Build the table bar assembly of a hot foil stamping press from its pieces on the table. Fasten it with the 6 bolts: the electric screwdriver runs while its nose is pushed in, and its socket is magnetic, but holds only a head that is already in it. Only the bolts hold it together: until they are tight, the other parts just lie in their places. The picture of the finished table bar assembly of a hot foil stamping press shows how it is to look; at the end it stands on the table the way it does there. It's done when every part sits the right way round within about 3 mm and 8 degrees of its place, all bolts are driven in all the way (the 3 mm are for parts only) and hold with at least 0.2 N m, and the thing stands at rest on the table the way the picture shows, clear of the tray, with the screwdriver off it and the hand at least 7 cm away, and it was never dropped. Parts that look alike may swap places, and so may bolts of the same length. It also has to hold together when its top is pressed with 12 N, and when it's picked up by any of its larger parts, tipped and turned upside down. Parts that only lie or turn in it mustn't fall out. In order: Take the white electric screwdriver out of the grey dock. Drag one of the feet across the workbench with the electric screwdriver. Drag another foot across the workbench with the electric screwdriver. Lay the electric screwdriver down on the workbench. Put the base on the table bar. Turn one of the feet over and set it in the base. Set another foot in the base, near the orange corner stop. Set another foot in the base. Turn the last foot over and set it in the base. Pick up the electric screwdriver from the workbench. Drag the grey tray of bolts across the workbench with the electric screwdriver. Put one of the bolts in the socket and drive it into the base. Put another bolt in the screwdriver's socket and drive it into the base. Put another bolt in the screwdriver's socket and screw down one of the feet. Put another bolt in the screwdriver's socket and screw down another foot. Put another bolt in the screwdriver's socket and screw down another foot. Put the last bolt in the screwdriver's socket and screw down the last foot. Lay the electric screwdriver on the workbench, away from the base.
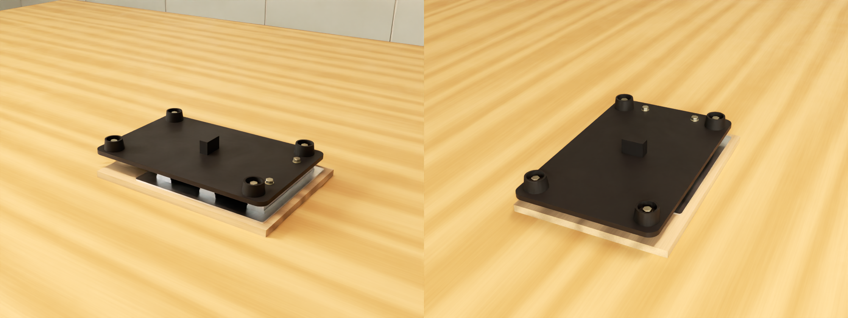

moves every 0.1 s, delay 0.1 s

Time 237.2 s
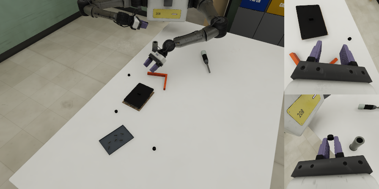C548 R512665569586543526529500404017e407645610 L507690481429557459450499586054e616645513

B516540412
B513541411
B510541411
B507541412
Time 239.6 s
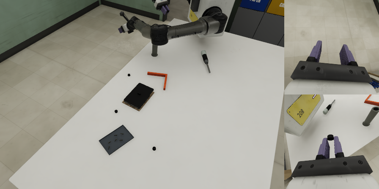C548 R555665619545543422414500450017e569645731 L468690603444557560573499569054e526645505

B495503466
B496503470
B497503475
B497502479
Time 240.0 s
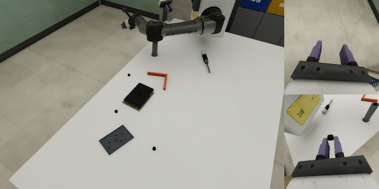C548 R561665624538543418409500458017e584645734 L472690617450557565579499561054e521645513

B498501484
B499501489
B499500493
hold
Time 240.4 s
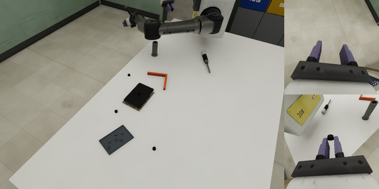C548 R563665626534543416407500462017e590645735 L474690623453557567582499558054e519645516

hold
hold
hold
hold
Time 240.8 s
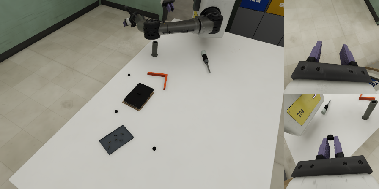C548 R563665626534543416407500463017e591645735 L474690623453557567582500558054e519645517

hold
hold
hold
hold
hold
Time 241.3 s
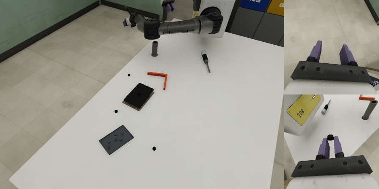C548 R563665626534543416407500463017e591645735 L474690623453557567582499558054e519645517

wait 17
L500500500500500500496
R496500499 L502499499499501502500
R492501498 L505498498498503504483
R484502496 L512496495496506509500
R476503494 L520493491494509514475
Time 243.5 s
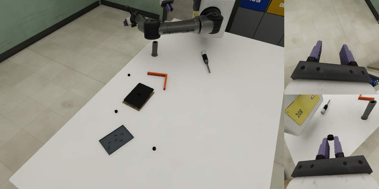C548 R559666626534543416407500463017e587646734 L477689623452556568584507554044e519644515

R467505491 L528490487492512519500
R459507488 L532487485491514522500
R456508488e466504482 L534486484491515524500
R457508489 L534486483491515525500
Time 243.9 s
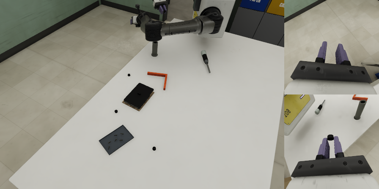C548 R543668621534542416407500462017e574649728 L490684616449548571585540534028e521641505

R461508491 L535486484492515526500
R467507492 L536487485493514526500
R476505494 L536487485494514526500
R485503496e489499492 L536486484496514527500
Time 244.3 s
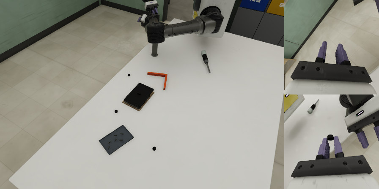C548 R529671618534543416407500462017e564651721 L505678609448536578567573511028e524639495

R493501498 L536486484497514527500
L538487484498514527500e512510475
R500500500 L539487485499513528500e512509477
Re499498500 L539487486501512528500e510503482
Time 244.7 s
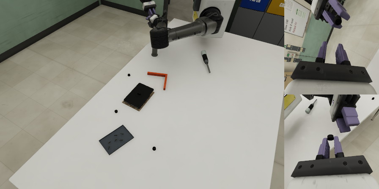C548 R527672618534543416407500463017e563653720 L521672602454517587533594499028e529642484

L529488494502511526500
L516491505503510523500
L503498516502506514500
L495498522501503506500
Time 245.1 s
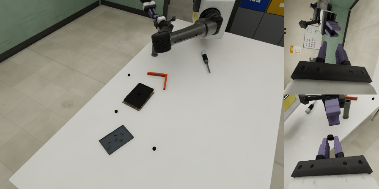C548 R527672618534543416407500463017e563651720 L529668603463501593501600500028e529645484

L493499520
L494500514
L497501507
hold
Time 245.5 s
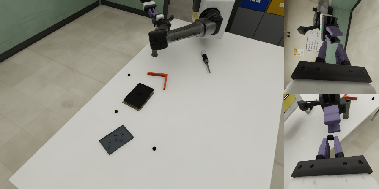C548 R527671618534543416407500463017e563651720 L527668609464500593500600500028e526645490

hold
hold
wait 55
L499500501
L498501504e497495506
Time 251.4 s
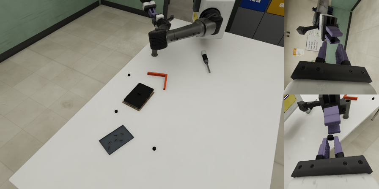C548 R527671618534543416407500463017e563651720 L527668609464500593500600500028e526645490

L497501507e495489512
L495500511
L494499512
L496500509
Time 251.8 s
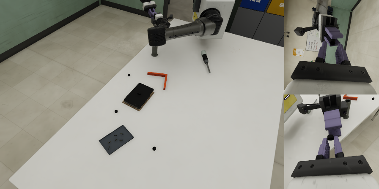C548 R527671618534543416407500463017e563651720 L525668613464500593500600500028e524642495

R500500500 L499500505
hold
hold
L500500500500500500472
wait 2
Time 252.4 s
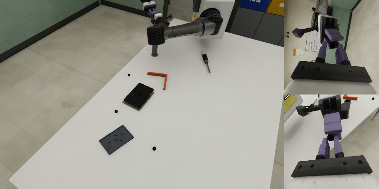C548 R527671618534543416407500463017e563651720 L525668615464500593500600500028e523642497

hold
hold
hold
hold
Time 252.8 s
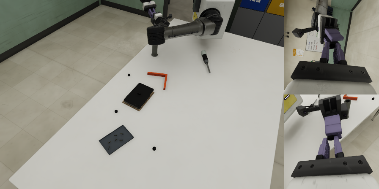C548 R527671618534543416407500463017e563651720 L525668615464500593500600500015e523642497

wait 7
R500500500500500500515
R500500500500500500510
hold
hold
hold
hold
hold
hold
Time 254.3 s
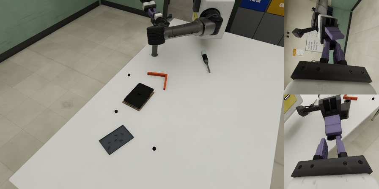C548 R527671618534543416407500463027e563651720 L525668615464500593500600500015e523642497

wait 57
R499500501
R497500504
R495500511
R493500519
R492497522 L500500498500499499500
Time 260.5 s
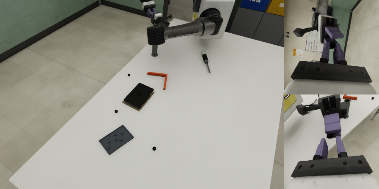C548 R525671621534543416407500463027e564651722 L525668615464500593500600500015e523642497

R492491519e506494505 L501500494500498498500
R494488513 L499501487502495495500
R498489505 L495502479505492490500
R501493500 L487503474507488486500
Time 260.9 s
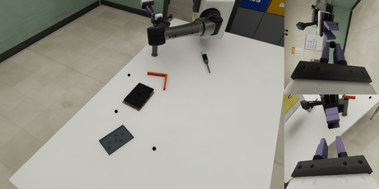C548 R522668628534543416407500463027e566649723 L525669611459500591506600502015e525644492

L479504471509484482500
L474505470511481480500
L472505469512480479500e511510482
Re500499500 L472505467512480479500
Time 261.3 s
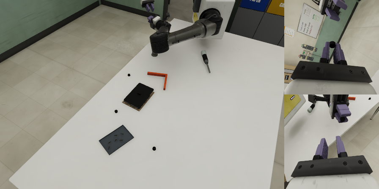C548 R523666628534543416407500463027e566648723 L515671598438503579530593520015e530650483

L472504466512481480500
L472505466513481481500
L471501467515480483500
L471504469516479484500
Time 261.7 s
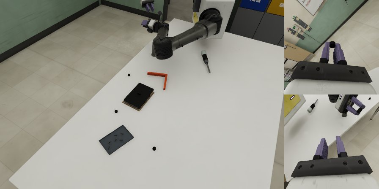C548 R523666628534543416407500463027e566649723 L503672584421511560546575547015e535653476

L472504470517479485500
L474504469517479485500
R500500500 L474504469517479486500
L476503468518479487500
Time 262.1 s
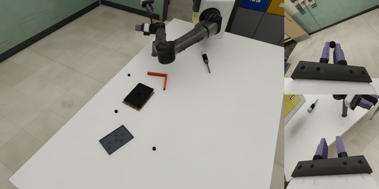C548 R523666628534543416407500463027e566649723 L491674571409519537541549577015e537657473

L478504467518479488500
L481504465518478489500e506503494
L484503465519478491500
L487503464519478492500
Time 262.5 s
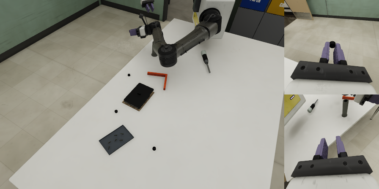C548 R523666628534543416407500463027e566648723 L482676556405529513519519596015e540659470

L489504462519477493500
L491504461519477494500
L494505461519477494500
L495504461519477494500
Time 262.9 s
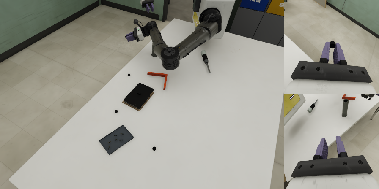C548 R523666628534543416407500463027e566648723 L478677540408538491486490599015e544662466

L494504461519477495500
L493504462519476496500
L494504464519476496500
L495504465518476497500
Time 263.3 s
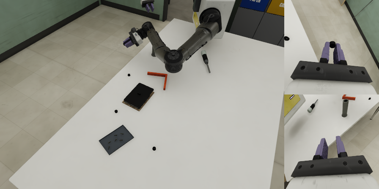C548 R523666628534543416407500463027e566648723 L475679524418550473453466581015e548664463

L494504464517476498500e506499495
L494503464517475499500
L494503464517475500500
L494504465517475500500
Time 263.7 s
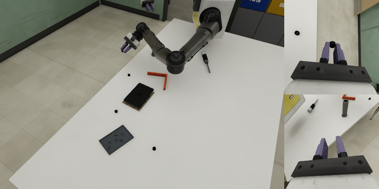C548 R523666628534543416407500463027e567648723 L472681509432562461427450547015e551664461

L495504465517474500500
L495504465517474500500
L493504465516475500500
L493504465516475501500
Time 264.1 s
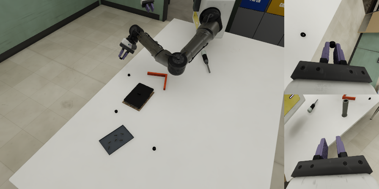C548 R523666628534543416407500463027e566648723 L469682493449573455417444503015e552665460

L496504466515474501500
L498504467515473501500
L498504467514473502500
L499504466514473502500
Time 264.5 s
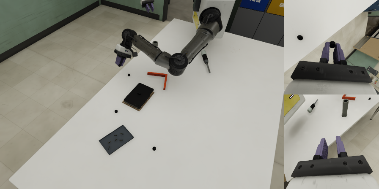C548 R523666628534543416407500463027e567648723 L467684479465583456426447459015e552666460

L502504465513473501500
L506503465513473501500
L508503467513473502500
L509502468513472502500
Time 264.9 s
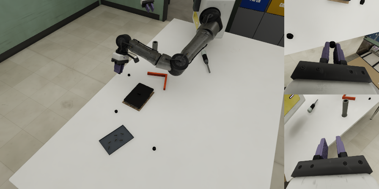C548 R523666628534543416407500463027e566648723 L469686462482592464456460420015e554666459

L509502469512472501500e502495496
L509502469512472500500
L510503468512473500500
L511505467512472501500
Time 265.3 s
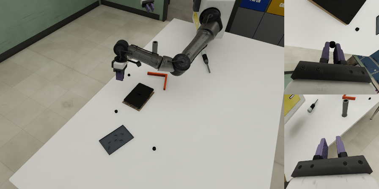C548 R523666628534543416407500463027e566648723 L472687450493597475489475404015e554665458

L511505466511472501500
L510506468511473500500
L509508471511474500500
L506514479509479501500
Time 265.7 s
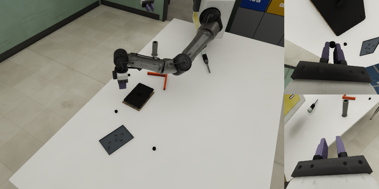C548 R523666628534543416407500463027e567648723 L476689436500600491529492405015e554663457

L503521489506486501500
L501523496503492500500
L500518499501495500500
L499509500
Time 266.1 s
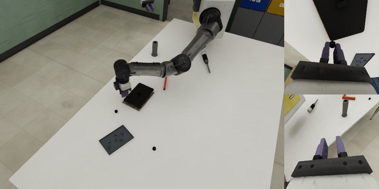C548 R523666628534543416407500463027e567648723 L478698431500600500547500412015e554666458

L499503499
hold
L500500500
hold
